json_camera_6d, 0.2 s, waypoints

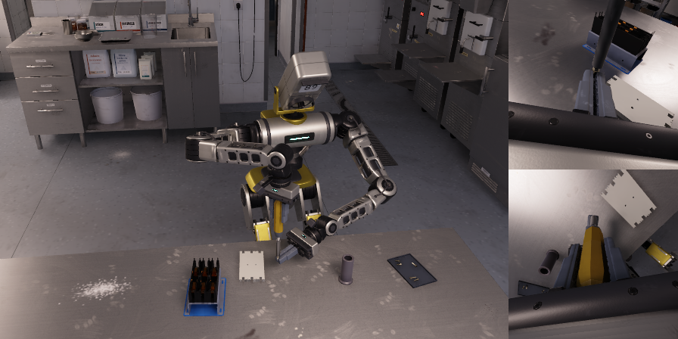R 75 144 1471, 0 87 49, -82 -28 50, 30. L 85 292 1562, -79 47 -40, -59 -40 70, 3. Base. Camera 1864, 0 -87 -49
{"right": {"position": [0.075, 0.144, 1.471], "rotation": [-0.572, 0.400, -0.716, -0.820, -0.280, 0.499], "gripper": 0.030}, "left": {"position": [0.085, 0.292, 1.562], "rotation": [-0.174, -0.787, -0.592, -0.591, -0.397, 0.702], "gripper": 0.003}, "base": [0.000, 0.000, 0.000]}

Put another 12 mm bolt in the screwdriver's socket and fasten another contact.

{"right": {"position": [0.075, 0.146, 1.472], "rotation": [-0.579, 0.397, -0.712, -0.815, -0.283, 0.506], "gripper": 0.000}, "left": {"position": [0.085, 0.291, 1.562], "rotation": [-0.175, -0.787, -0.591, -0.590, -0.397, 0.703], "gripper": 0.000}, "base": [0.000, 0.000, 0.000]}
